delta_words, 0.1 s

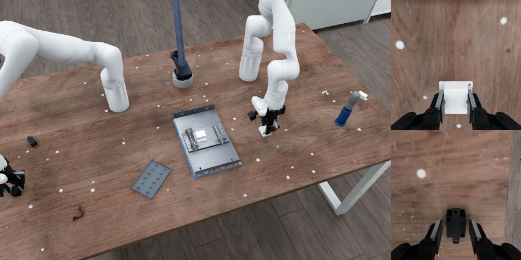R -657 1055 562, 0 100 0, -97 0 -25, 39. L 307 1024 832, 0 100 0, -31 0 95, 29. Camera 1096, 1 78 62, 100 -1 0

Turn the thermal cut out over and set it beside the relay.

R left 1 close 38 L left 17 up 5 ccw 13 close 29
